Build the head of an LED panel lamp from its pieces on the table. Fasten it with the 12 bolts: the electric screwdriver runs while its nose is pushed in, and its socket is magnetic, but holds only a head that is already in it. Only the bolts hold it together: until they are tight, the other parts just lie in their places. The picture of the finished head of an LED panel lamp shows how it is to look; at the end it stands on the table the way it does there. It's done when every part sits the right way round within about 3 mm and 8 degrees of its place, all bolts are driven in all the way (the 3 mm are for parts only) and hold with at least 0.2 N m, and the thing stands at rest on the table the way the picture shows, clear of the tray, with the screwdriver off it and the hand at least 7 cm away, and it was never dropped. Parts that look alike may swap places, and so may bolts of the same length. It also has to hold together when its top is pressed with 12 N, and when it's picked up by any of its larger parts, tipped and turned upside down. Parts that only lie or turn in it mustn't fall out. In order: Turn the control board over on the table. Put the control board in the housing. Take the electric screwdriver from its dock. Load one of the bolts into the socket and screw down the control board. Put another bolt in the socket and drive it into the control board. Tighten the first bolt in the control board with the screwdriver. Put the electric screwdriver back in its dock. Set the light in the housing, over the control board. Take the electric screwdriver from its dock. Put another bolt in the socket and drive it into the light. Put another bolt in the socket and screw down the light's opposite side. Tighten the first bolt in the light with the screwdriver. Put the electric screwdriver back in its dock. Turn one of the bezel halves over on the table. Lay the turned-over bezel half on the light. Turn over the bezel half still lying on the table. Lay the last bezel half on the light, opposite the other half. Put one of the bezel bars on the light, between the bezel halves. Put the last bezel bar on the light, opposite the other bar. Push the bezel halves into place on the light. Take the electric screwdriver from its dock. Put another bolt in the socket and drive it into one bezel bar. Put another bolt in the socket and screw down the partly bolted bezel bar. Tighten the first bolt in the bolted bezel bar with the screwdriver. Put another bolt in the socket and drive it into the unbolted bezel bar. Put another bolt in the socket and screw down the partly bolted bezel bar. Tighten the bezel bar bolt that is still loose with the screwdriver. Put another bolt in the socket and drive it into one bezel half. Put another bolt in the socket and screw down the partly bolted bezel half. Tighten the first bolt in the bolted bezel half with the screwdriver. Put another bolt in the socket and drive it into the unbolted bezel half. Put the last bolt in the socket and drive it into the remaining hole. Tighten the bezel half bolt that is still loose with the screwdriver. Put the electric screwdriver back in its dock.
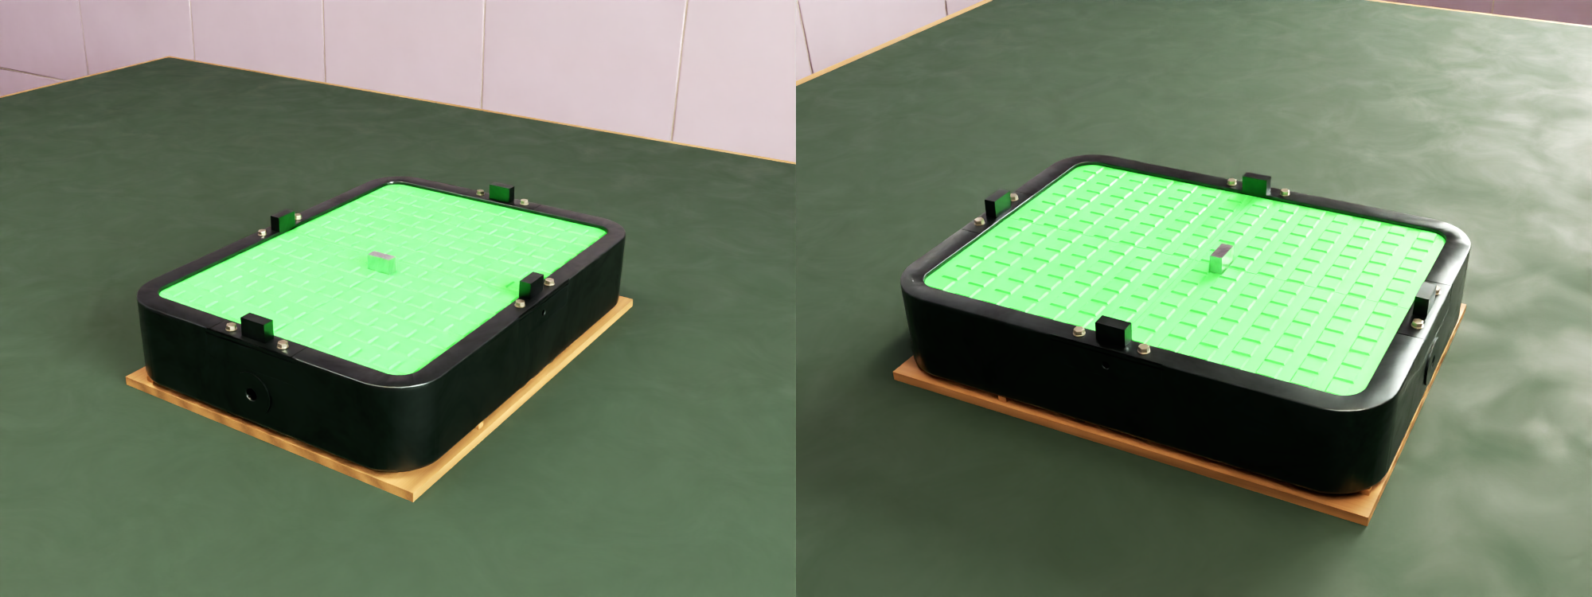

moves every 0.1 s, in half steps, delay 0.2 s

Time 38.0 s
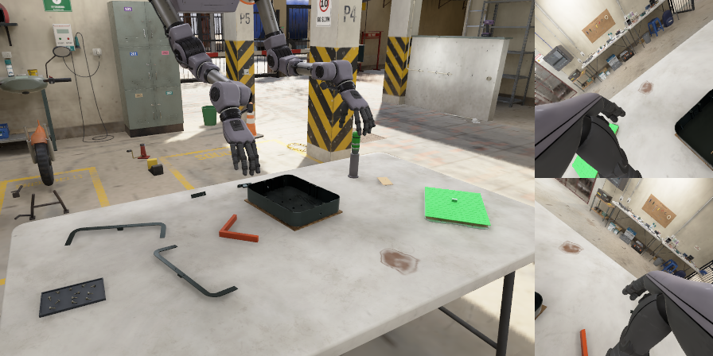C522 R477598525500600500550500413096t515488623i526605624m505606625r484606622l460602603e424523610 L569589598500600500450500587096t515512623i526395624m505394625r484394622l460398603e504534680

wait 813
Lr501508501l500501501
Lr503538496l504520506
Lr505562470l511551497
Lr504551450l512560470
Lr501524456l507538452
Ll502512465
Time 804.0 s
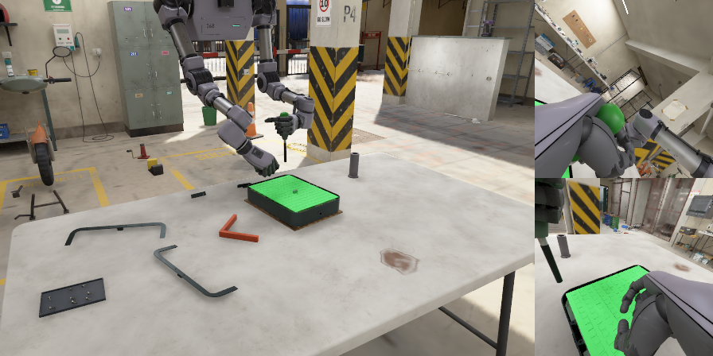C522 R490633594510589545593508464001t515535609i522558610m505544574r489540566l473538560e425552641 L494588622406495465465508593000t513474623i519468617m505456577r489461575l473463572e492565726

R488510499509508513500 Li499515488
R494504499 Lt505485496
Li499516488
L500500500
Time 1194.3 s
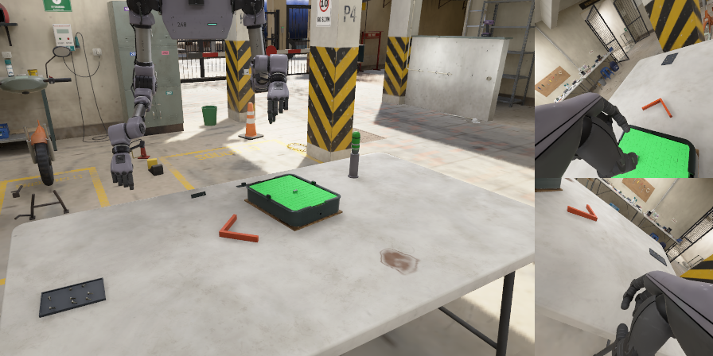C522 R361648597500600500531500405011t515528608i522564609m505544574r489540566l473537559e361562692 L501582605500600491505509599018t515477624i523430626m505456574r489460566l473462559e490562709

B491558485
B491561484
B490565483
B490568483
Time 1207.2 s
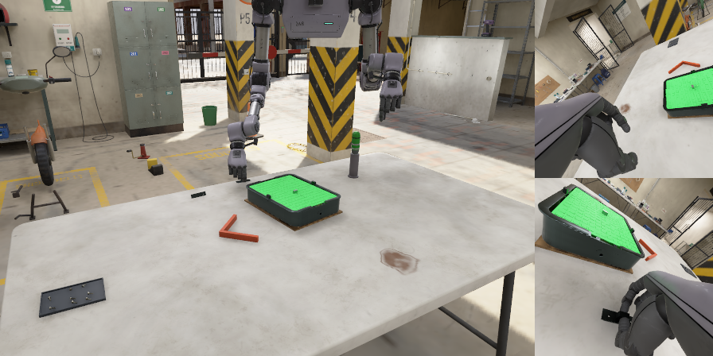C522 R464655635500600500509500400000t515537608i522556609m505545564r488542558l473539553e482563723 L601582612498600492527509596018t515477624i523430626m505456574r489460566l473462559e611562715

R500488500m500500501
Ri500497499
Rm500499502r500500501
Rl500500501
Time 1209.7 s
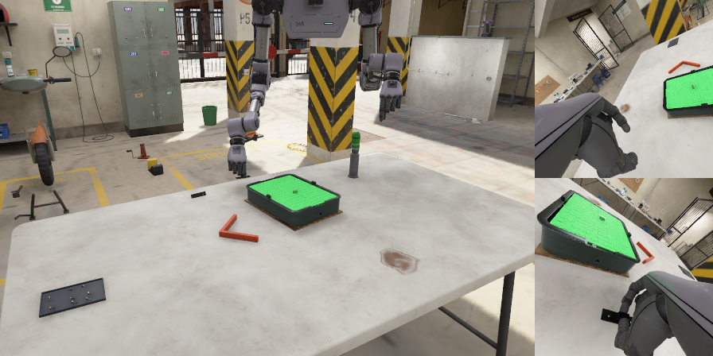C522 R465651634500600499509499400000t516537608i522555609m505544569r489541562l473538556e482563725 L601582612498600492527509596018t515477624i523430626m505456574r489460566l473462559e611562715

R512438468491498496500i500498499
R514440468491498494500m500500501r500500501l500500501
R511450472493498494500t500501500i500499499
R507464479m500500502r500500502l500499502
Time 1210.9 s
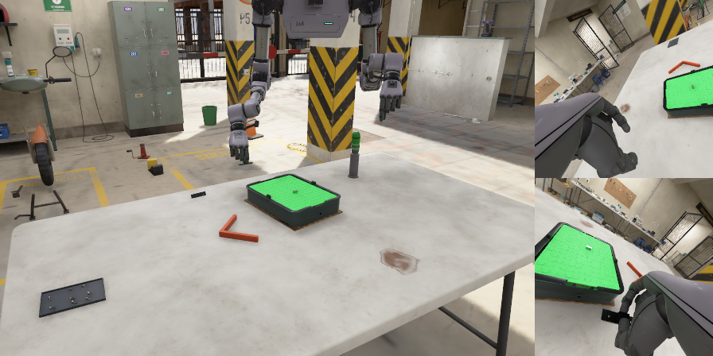C522 R468633624505599491511490401000t515537608i522556609m505544569r489541562l473538556e482563726 L601582612498600492527509596018t515477624i523430626m505456574r489460566l473462559e611562715

Rt501502499
Ri500498499
hold
Rt500501499m500500501r500500501
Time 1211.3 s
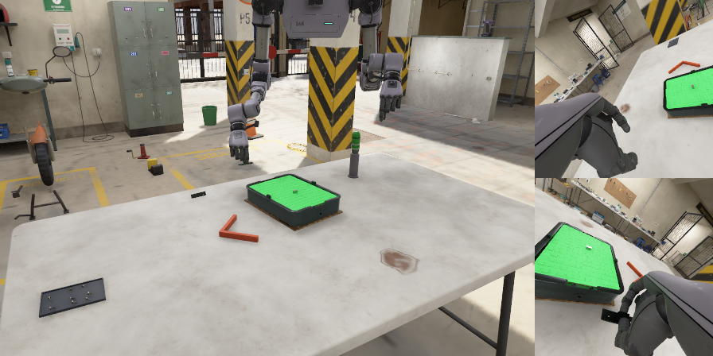C522 R468633624505599491511490401000t516537608i522555609m505544569r489541561l473539555e482563726 L601582612498600492527509596018t515477624i523430626m505456574r489460566l473462559e611562715

Ri500499499m500500502r500500502l500499501
B499500507
Rt501502499i500498499 B498501523
Rt501503499i500497498m500500499r500500499 B497503541
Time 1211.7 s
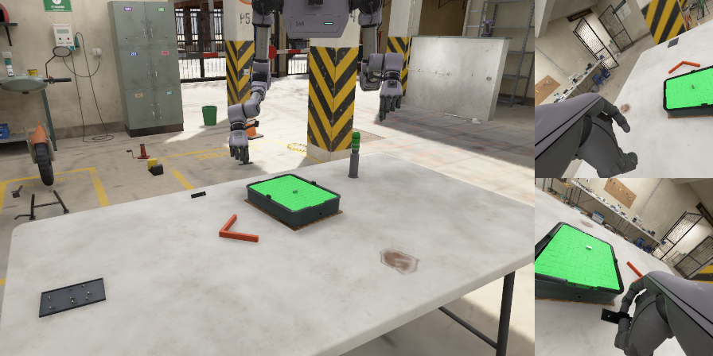C522 R468633624505599491511490401000t515536608i522555609m505544570r489541562l473538556e482563726 L601582612498600492527509596018t515477624i523430626m505456574r489460566l473462559e611562716

Rt501504499i500496498m500500498r500500498l500501498 B495504553
Rm500500497r500500497 B495504556
Rm500500497 L500500502 B495503552
Rr500501498l500501499 B497502537
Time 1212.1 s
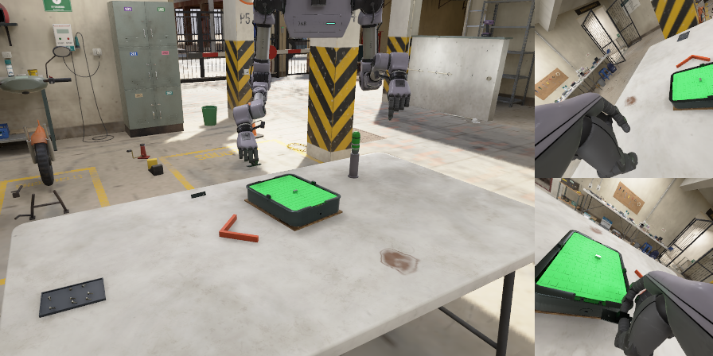C522 R482633617506599491523490403000t516537608i522555609m505544569r489541561l473538555e483563719 L615582622499600491515509599018t515477624i523430626m505456574r489460566l473462559e612562727

R498500500t501503499i500497499 B498501517
Rt501502499
Ri500498499m500500501r500499501l500499500
Rm500500502r500499502l500499501
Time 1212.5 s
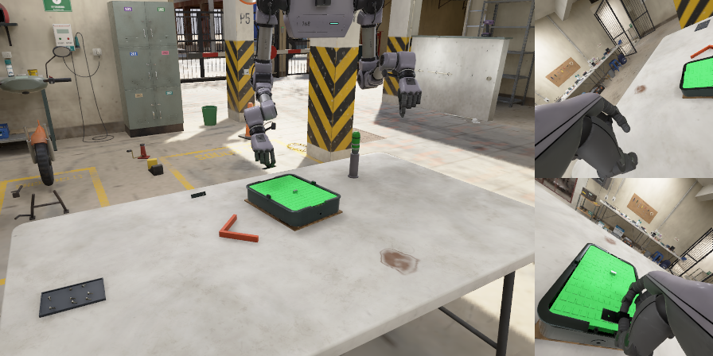C522 R493633613507599492532490406000t516537608i522555609m505544567r488542559l472539554e484563716 L625582630499600491505509599018t515477624i523430626m505456574r489460566l473462559e612562733

Rt500501499i500499499r500499502l500499502
Rt500501500m500500502r500500502
Rm500500502r500500502l500500502
Rt501503499i500497499l500500501
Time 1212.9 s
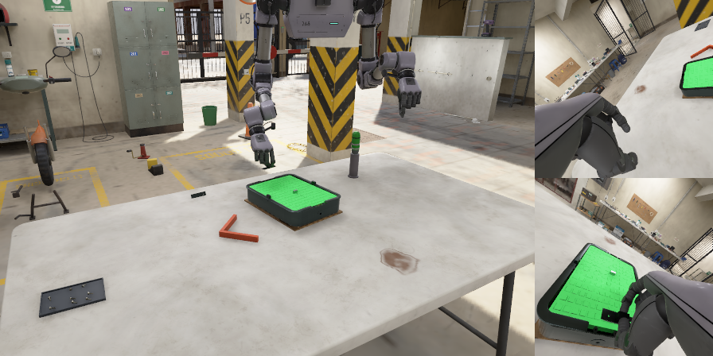C522 R492633613507599492532490406000t516537608i522555609m505544568r489541561l473538555e484563716 L625582630499600491506509599018t515477624i523430626m505456574r489460566l473462559e612562732

Rm500500499r500500499l500500499
Rm500500499r500500499
Ri500498499
Rt500502499i500499499
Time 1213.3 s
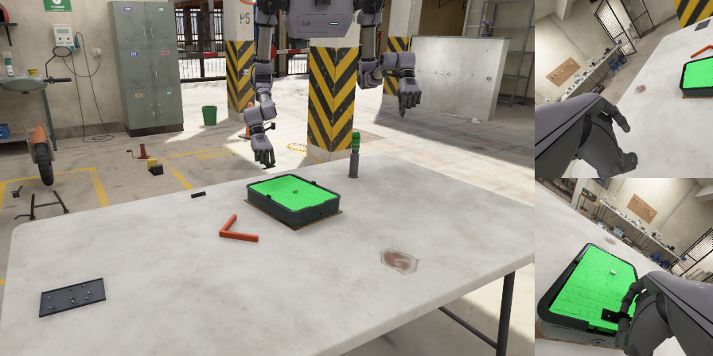C522 R492633613507599492532490406000t516537608i522555609m505544569r489541562l473538556e484563716 L625582630499600491506509599018t515477624i523430626m505456574r489460566l473462559e612562732

Rt500501499m500500501r500500501l500500501
hold
Rm500500502r500500501
Rt501503499i500497499m500500501
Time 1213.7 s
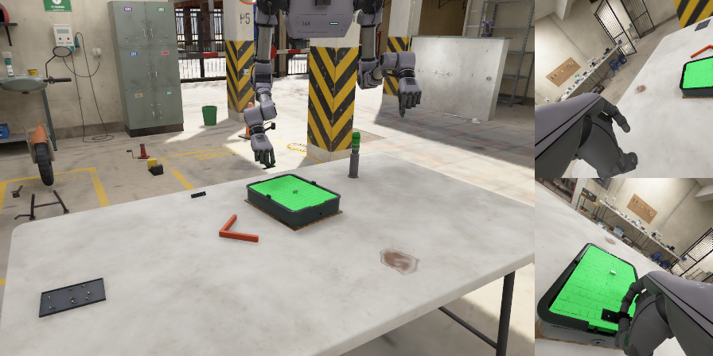C522 R492633613507599492532490406000t515536608i522555609m505544570r489541562l473538556e484563716 L625582630499600491506509599018t515477624i523430626m505456574r489460566l473462559e612562733

Rt501504499m500500499r500500499l500500499
Rm500500497r500500498l500500498
Ri500497498
Rt501502499i500498498
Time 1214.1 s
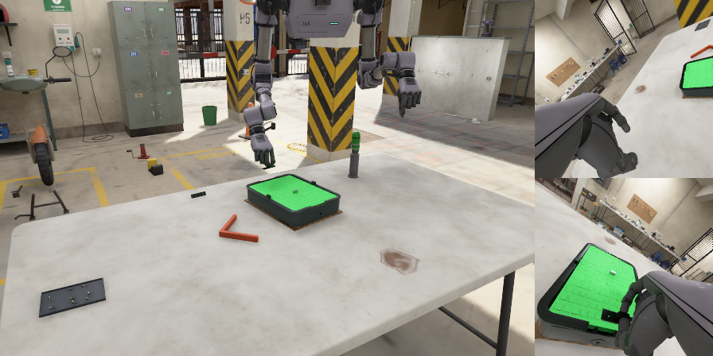C522 R492633613507599492532490406000t516537608i522555609m505544569r489541561l473538555e484563716 L625582630499600491506509599018t515477624i523430626m505456574r489460566l473462559e612562733

Ri500498499
Rt501501499m500500501r500500501l500500501
R500502500t501502499
R500508500
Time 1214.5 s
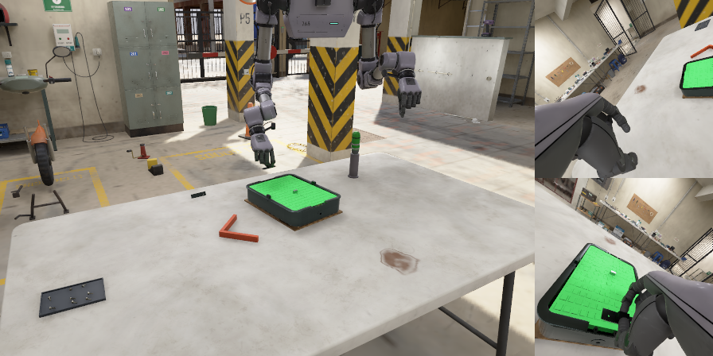C522 R492633613507599492532490406000t516537608i522555609m505544568r489541561l473538554e484563716 L625582630499600491506509599018t515477624i523430626m505456574r489460566l473462559e612562733

R498514500t500502499
R498522501
R498526501
R498526501m500500501l500500501
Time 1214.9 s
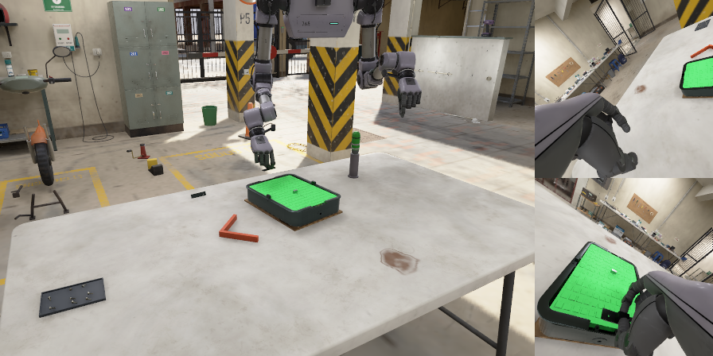C522 R492636613507599492532490406000t516537608i522555609m505544569r489541561l473538555e484563715 L625582630499600491506509599018t515477624i523430626m505456574r489460566l473462559e612562733

R498522500
R498512500
hold
hold
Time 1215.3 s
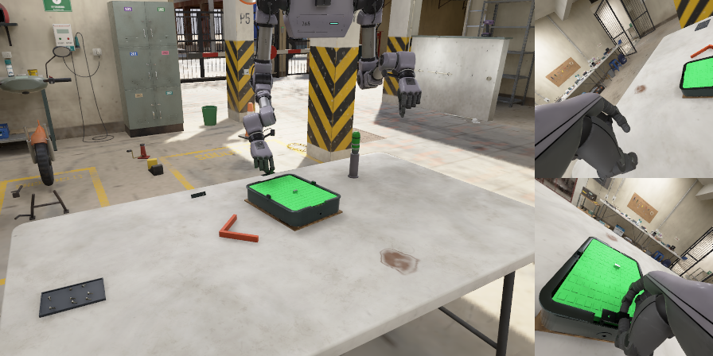C522 R492640613507599492532490406000t515537608i522555609m505544570r489541561l473538556e484563713 L625582630499600491506509599018t515477624i523430626m505456574r489460566l473462559e612562732

Rr500500501
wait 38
R500502500
R500506498
R502510499
R502514499500498498500
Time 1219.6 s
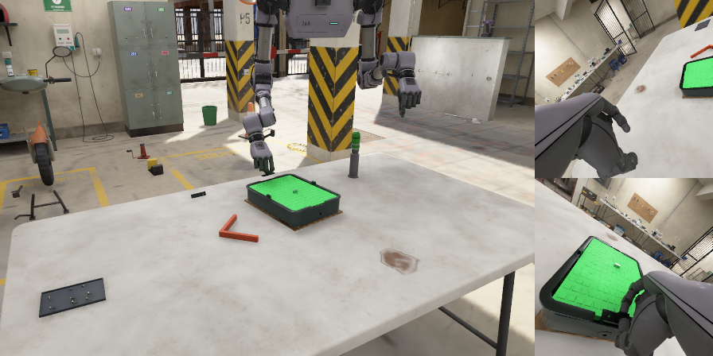C522 R492641613507599492532490406000t515537608i522555609m505544570r489541562l473538556e484563713 L625582630499600491506509599018t515477624i523430626m505456574r489460566l473462559e612562733

R502516499t501502500
R500516498
R500512498
R500506500i500499499
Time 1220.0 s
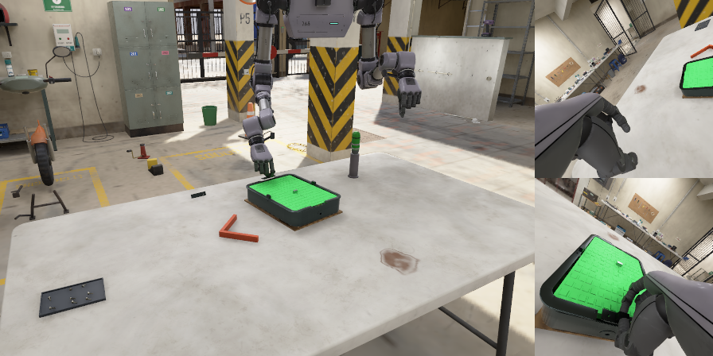C522 R492644613508599492533490406000t516537609i522555609m505544570r489541562l473538556e484563711 L625582630499600491506509599018t515477624i523430626m505456574r489460566l473462559e612562732

Rt500501499m500500501
Rr500500501l500500501
Rm500500501
Rt501503499i500498499
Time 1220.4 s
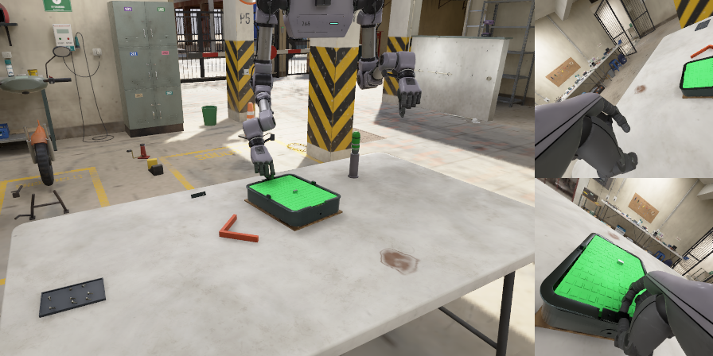C522 R492645613508599492533490406000t516536608i522556609m505544570r489541563l473538556e484563711 L625582630499600491506509599018t515477624i523430626m505456574r489460566l473462559e612562732

Ri500497499m500500499r500500499l500500499
Rt501504498m500500497r500500497l500500498
Rl500500498
R500502500t501503499
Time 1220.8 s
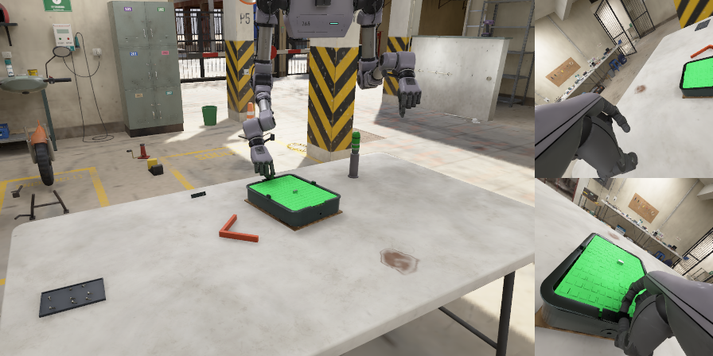C522 R492645613508599492533490406000t516537608i522555609m505544569r489541562l473538556e484563711 L625582630499600491506509599018t515477624i523430626m505456574r489460566l473462559e612562733

Rt501502499
Ri500498499
Rt500501500m500500501r500500501
Ri500499499m500500502l500500501
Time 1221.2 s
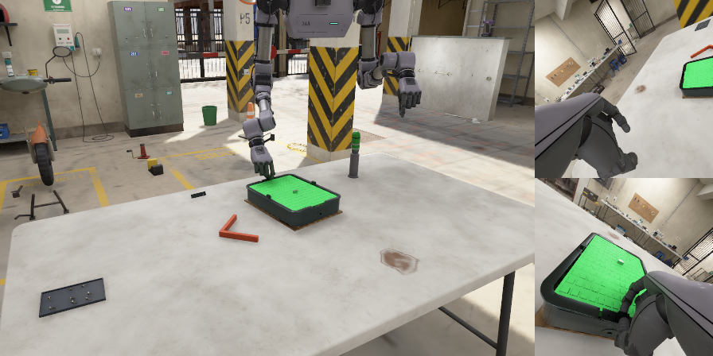C522 R492645613508599492533490406000t516537608i522555609m505544568r489541560l473538555e484563711 L625582630499600491506509599018t515477624i523430626m505456574r489460566l473462559e612562733

R500502500r500500502
Rm500500502l500500502
R500502500
R500502500t501502499i500498499
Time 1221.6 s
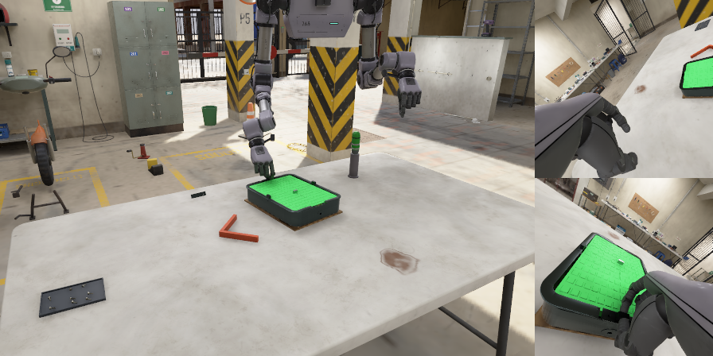C522 R492645613508599492533490406000t515537609i522556609m505544570r489541562l473538556e484563710 L625582630499600491506509599018t515477624i523430626m505456574r489460566l473462559e612562733

R500502500m500500499l500500499
R500502500t501503499r500500499
Ri500497499
Rm500500499l500500499
